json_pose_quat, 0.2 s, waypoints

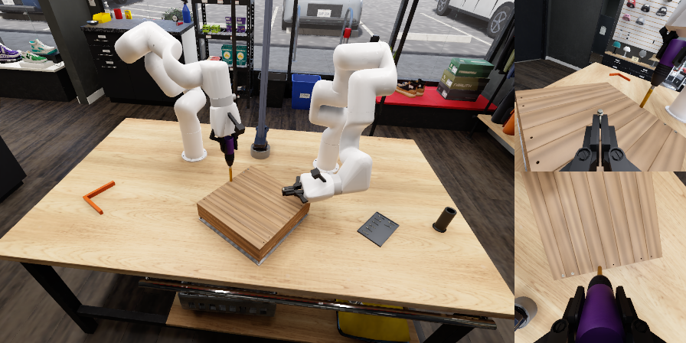R 336 -89 265, 15 14 -98, 68 -73 0, 36. L 438 141 160, 23 -97 -9, -93 -25 28, 2. Camera 1147 87 807, -78 -7 -63, -11 99 3
{"right": {"position": [0.336, -0.089, 0.265], "rotation": [0.039, -0.925, -0.365, -0.098], "gripper": 0.036}, "left": {"position": [0.438, 0.141, 0.160], "rotation": [0.491, 0.639, -0.370, 0.463], "gripper": 0.002}}

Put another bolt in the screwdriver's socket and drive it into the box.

{"right": {"position": [0.339, -0.081, 0.284], "rotation": [0.037, -0.920, -0.379, -0.094], "gripper": 0.000}, "left": {"position": [0.438, 0.141, 0.161], "gripper": 0.000}}
